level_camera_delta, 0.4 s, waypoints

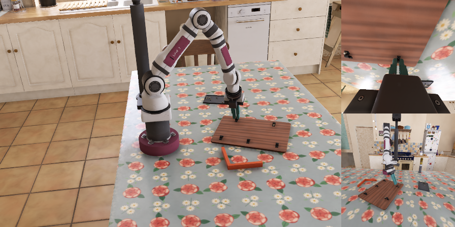R 248 775 1446, 14 92 35, -93 1 36, 6. Camera 819, -3 46 89, 100 7 0

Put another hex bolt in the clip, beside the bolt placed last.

R500509498500501500494
